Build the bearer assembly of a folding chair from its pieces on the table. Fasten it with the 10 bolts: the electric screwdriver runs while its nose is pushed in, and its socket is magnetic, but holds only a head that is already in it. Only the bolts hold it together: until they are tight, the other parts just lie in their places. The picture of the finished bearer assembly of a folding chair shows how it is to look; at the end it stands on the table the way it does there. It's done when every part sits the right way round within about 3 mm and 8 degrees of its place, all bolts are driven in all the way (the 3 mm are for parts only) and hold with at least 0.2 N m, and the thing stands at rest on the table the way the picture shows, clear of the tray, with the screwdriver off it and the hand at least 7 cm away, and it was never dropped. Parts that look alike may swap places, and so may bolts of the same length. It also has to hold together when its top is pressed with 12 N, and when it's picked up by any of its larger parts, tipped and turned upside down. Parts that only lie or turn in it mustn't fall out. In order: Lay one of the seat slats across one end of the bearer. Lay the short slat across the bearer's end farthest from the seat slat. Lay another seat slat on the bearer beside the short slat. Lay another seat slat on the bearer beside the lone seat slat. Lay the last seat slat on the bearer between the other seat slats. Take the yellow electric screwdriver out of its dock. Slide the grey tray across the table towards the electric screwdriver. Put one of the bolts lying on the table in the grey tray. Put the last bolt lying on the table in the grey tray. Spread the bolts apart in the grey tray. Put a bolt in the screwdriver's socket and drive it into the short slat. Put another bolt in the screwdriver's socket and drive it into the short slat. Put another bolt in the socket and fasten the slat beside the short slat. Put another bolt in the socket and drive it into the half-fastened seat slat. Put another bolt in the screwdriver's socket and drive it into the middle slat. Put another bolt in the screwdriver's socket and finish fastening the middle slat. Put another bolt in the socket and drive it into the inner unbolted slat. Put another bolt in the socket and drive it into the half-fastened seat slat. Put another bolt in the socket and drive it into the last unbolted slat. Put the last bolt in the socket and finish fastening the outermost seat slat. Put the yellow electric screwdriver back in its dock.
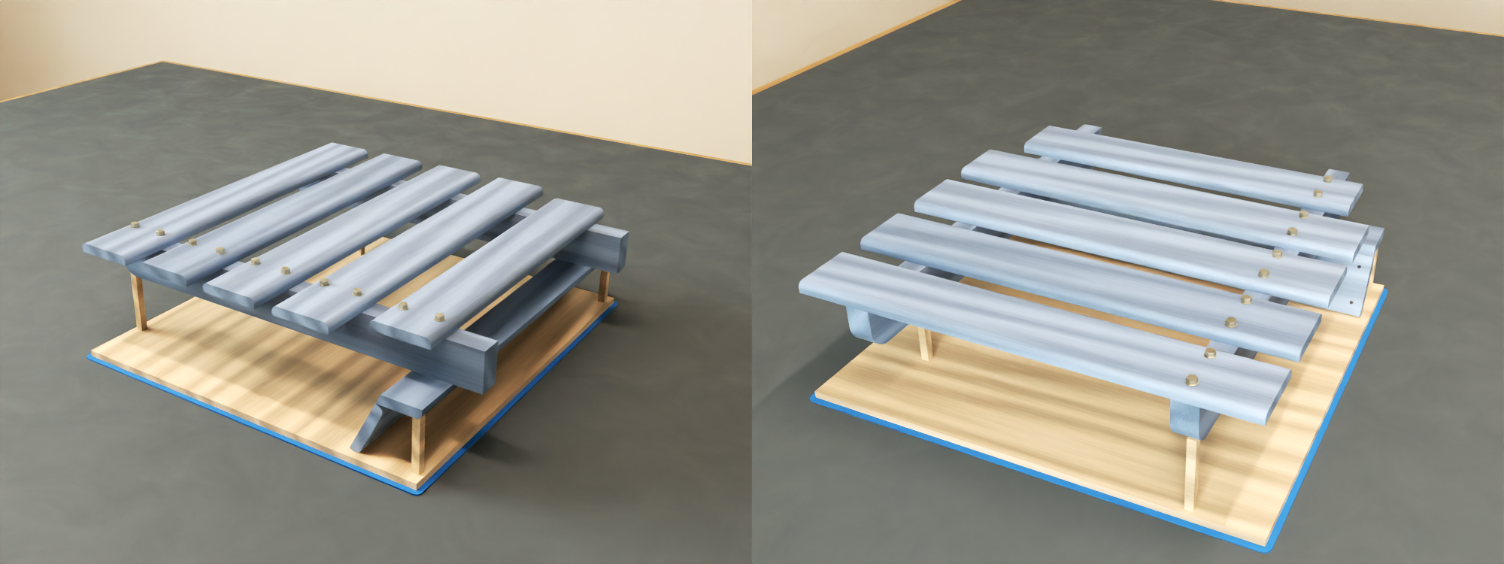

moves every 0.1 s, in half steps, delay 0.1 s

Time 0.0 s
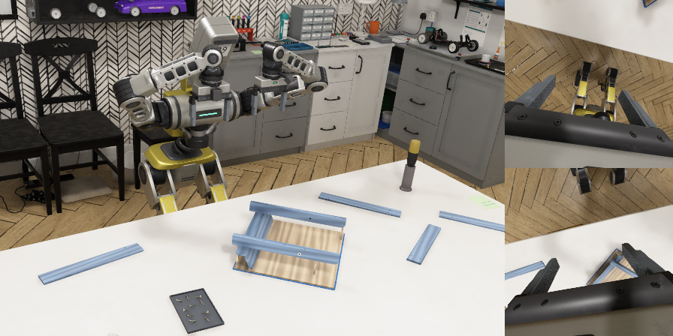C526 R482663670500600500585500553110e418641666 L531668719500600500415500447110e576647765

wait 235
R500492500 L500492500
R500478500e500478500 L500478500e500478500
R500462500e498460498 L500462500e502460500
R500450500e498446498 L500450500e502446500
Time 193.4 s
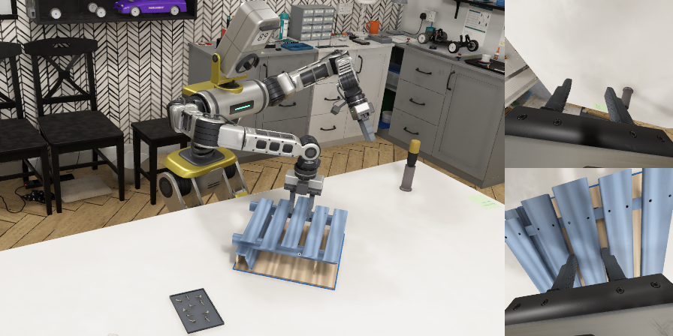C526 R557712617500600501597500476043e486648613 L621678693543584466502537593058e600633784

R500520500
R500514500
R500510500
R500506500
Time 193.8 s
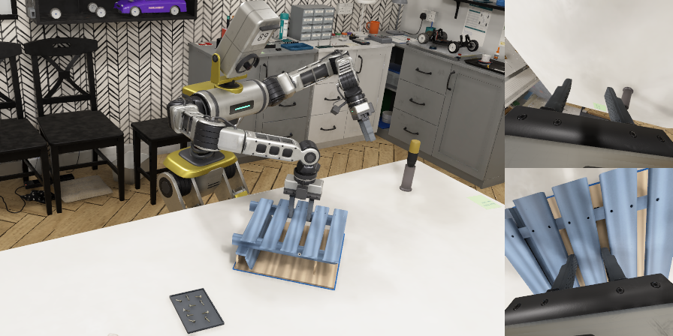C526 R557715617500600501597501476043e486650613 L621678693543584466502537593058e600633784

R500504500
hold
R500502500
R500504500
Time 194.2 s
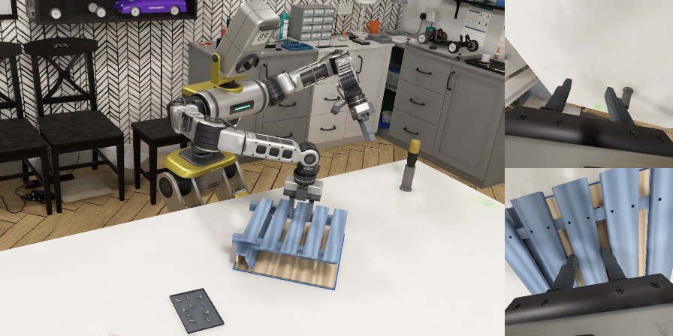C526 R557716617500600501597501476043e486651613 L621678693543584466502537593058e600633784

hold
R500504500
hold
R500504500
hold
R498504500500502500500
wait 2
R500504500500500502500
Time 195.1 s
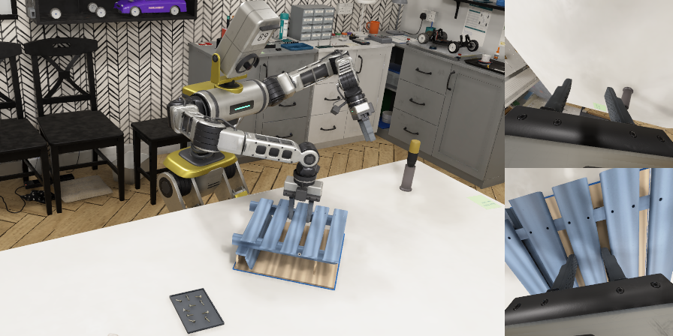C526 R557717617500600501597500476043e486651613 L621678693543584466502537593058e600633784

R502504500500498502500
R502504500500496500500
hold
hold
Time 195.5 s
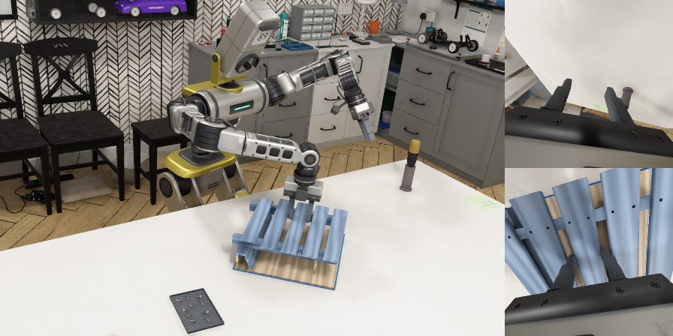C526 R557717617500600501597500477043e486651613 L621678693543584466502537593058e600633784

R500504500500500500500
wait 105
R500504500500500500515
R500504500500500500506 L504500504506508496500
R500502500 L512502510516522491505
R500500500 L523502519527542485500
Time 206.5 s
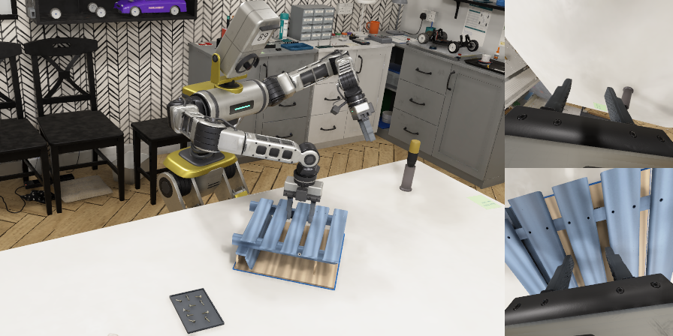C526 R557717617500600501597500477056e486651613 L621678693543584466503536593058e600633784

L533502527539560478500e496502512
R500494500 L539502533547572474500
R500492500 L541502536551580474500
R500488500 L543504538553584474500
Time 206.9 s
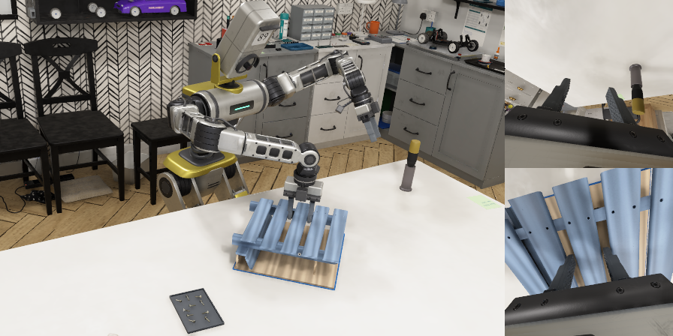C526 R557717617500600501597500477049e486651613 L626678697543586470538513591063e599634786

R500484500 L545504536553584476500e498504510
R498476498 L543502534553584478500
R498466498 L543500536553586480505
R488456492494498496500 L545502538553586482500
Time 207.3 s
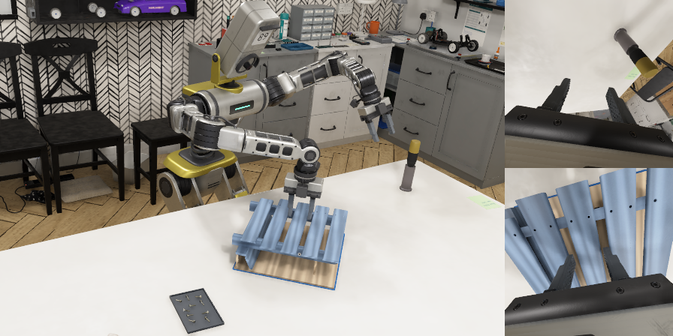C526 R557714617500600501597500477049e486649613 L636678705542588478582473550063e599636788

R475448483488498488500 L545502536553586484500
R459440472481496483500 L543502536554588486500
R447432462475494479500 L543502534554588488500
R440428458471492477500 L543502536554588488500
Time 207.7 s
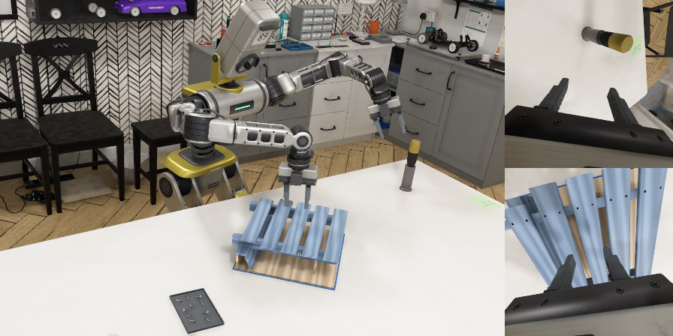C526 R552702613507599492597491479049e476644611 L646679714542590487585456470068e600637789

R438428458469492477500e392476498 L543502536554588490504
R440434460469492477500 L541502534550584494500
R447442464473494481500 L539502531546576496500
R457452470479494485500 L531500525538564497500
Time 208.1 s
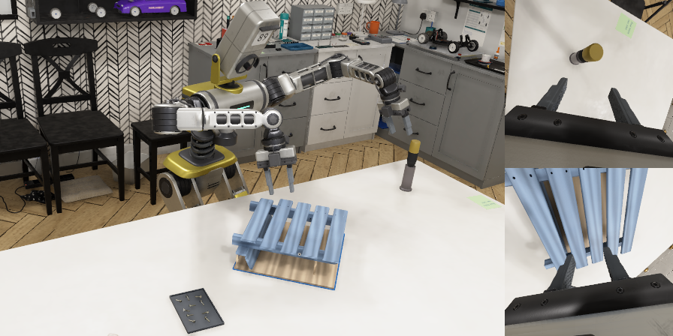C526 R539687605525592472595471489049e454639610 L656679721542591495544475414072e600639788

R469464477484496491500 L525500519530548499500
R479476485488498492500 L517500515520532499500
R488484490 L512502510514522499503
R492490494496500498500 L506502506508514500500
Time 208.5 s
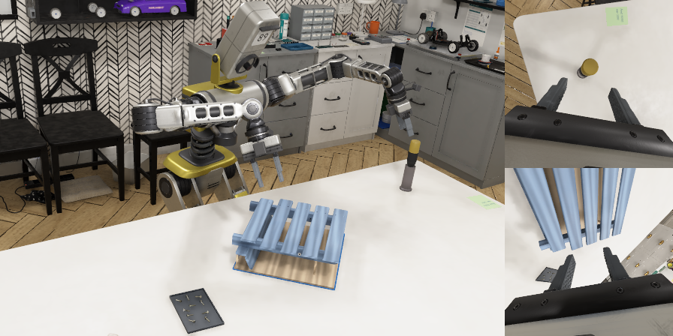C526 R532679600535585461592461497049e442641612 L661679726542591499508495400072e601639787

R496494496498500498500 L504500502506508500496
R496498498498500498500
hold
hold
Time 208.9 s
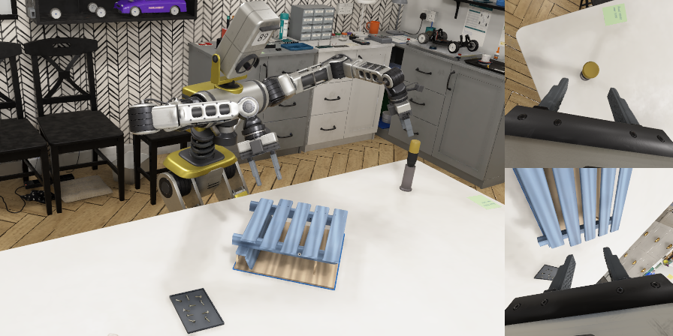C526 R531678599536584460591460497049e440641612 L662679726542591501501500400069e601639787

hold
hold
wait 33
L504508500
L510522502
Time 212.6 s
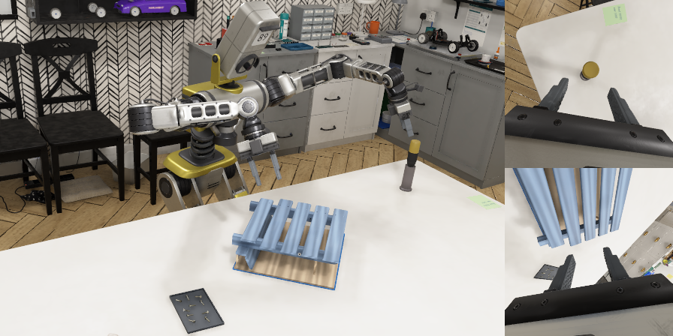C526 R531678599536584459591459497049e440641612 L662680726542591501501500400069e601639787

L518536501500500500496
L524546499
L524550499
L522546499
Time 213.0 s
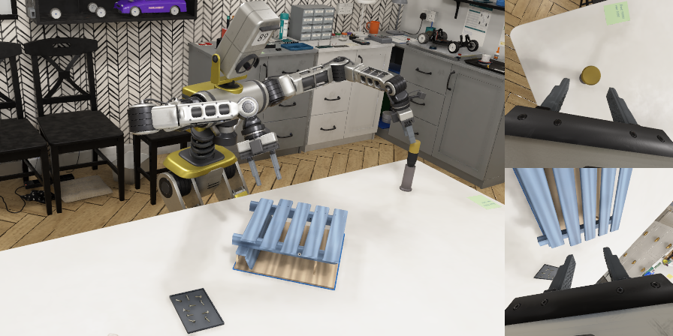C526 R531678599536584459591459497049e440641612 L666688726542591501502500400065e602641786

L520542499500500500496
L520540499
L520540501e508524496
L518540501
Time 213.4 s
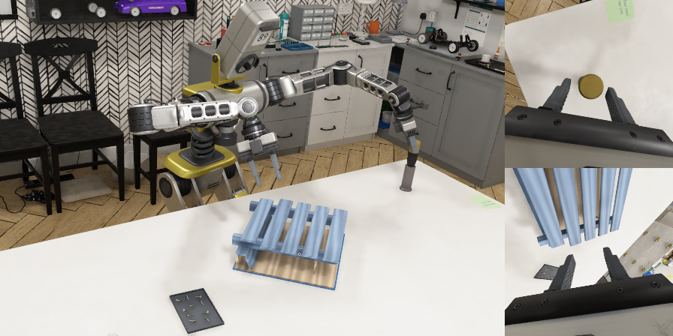C526 R531678599536584459591459497049e440641612 L670696726542591501502500400061e603644784

L516536501500500500497
L512526500
L508516500
L506510500
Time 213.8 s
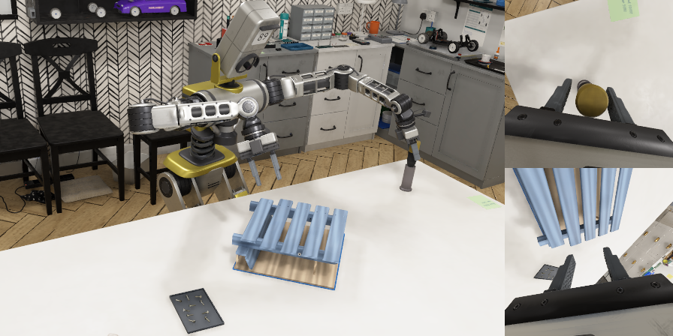C526 R531678599536584459591460497049e440641612 L673703726542591501501500400058e605647782

L504506500
hold
hold
L498500500500500500460
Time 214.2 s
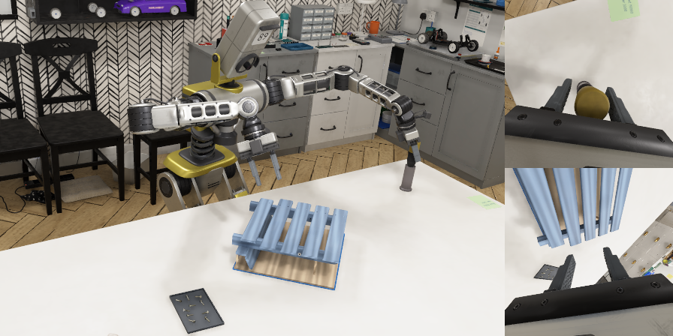C526 R531678599536584459591460497049e440641612 L674705726542591501501500400058e605648781

L500500500500500500460
L500500500500500500460
L500500500500500500490
L500500500500500500490
L500500500500500500490
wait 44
R498502498502502500503 L500498500
R489508486506514494500 L500494500
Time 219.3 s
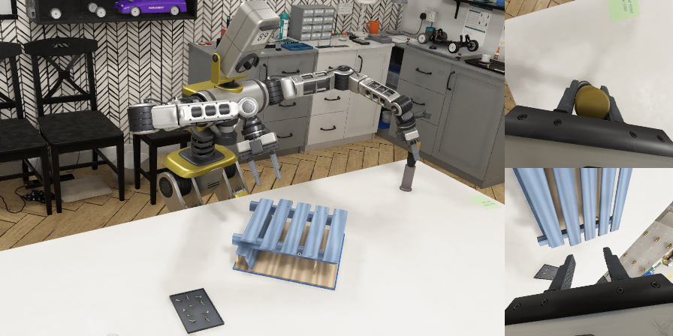C526 R531678599536584459591459497049e440641612 L674705726542591501501500400036e605648781

R479516471512530488510 L500484500
R464526453519548479500 L500470500
R452534440525562473508 L500458500
R443540430527572471500 L500444500
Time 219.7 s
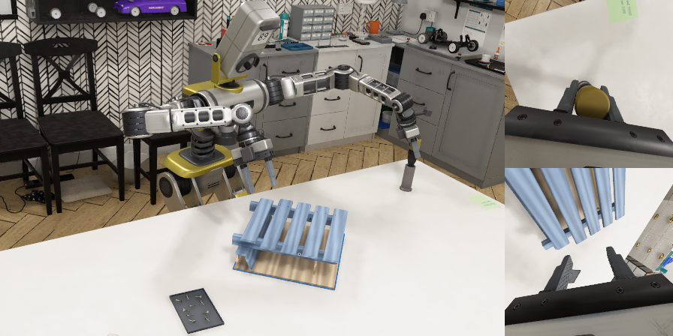C526 R527681593535584459585453475059e436644612 L674702727542591501501500400036e605647782

R439542426529578469508 L500436498
R439544426527580467500 L498434498
R439546426527580465508 L498434500
R439544426527580465500 L500430500
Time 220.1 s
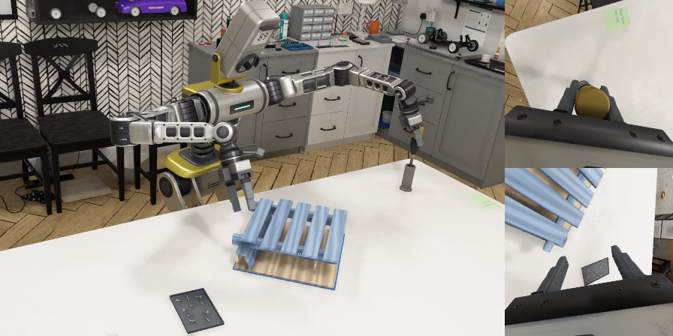C526 R514690578531585458545448427075e427652614 L674690726542591501501500400036e604644781

R439542426525580467508 L498434500
R441542426525580467500 L496450500498502500500e494478496
R443544428523580465508 L494470502496502500500
R443544428521580465500e490506504 L494484500490506502500
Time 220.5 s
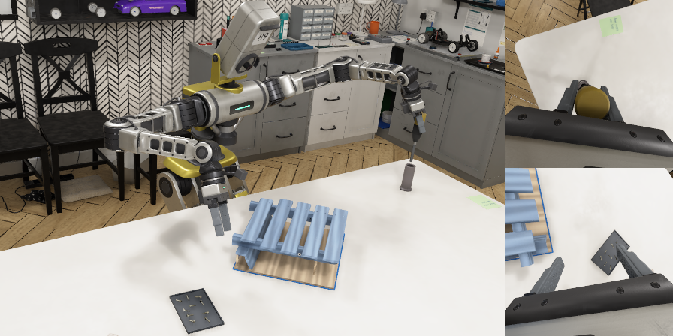C526 R501699562527586457483461410091e421657616 L674677727542591500501500400036e603639780

R443542430521578465506 L492494498480510507500
R448538436519572469500 L490506496466516509500
R456532444515562473503 L484516495456522512500
R468522457509546480500 L476512497452528506500
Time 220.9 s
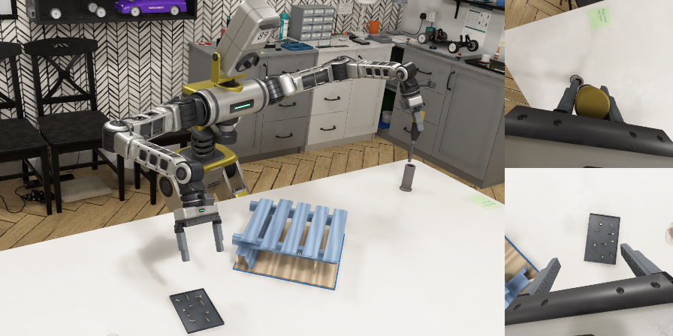C526 R488709546523587456425487435108e420658617 L672676726536591479492481402036e602641786

R477518471507532486500 L470502503450530496500
R485512483506522490500 L462492509454530488500
R492506488502514494500 L455486516463526483500
R494504492500508496500 L443478526487514482500
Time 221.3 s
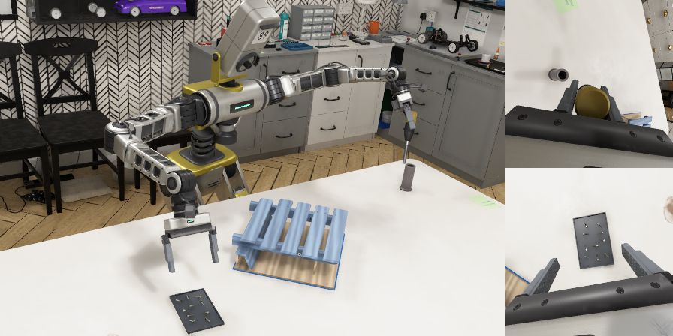C526 R484712540522587455411499454108e421659616 L665677727531576443471451418036e597652802

R496502494500506498500 L433470537509502484500
L431470541528494489500
L438474542536488495500
L444480542542482498500
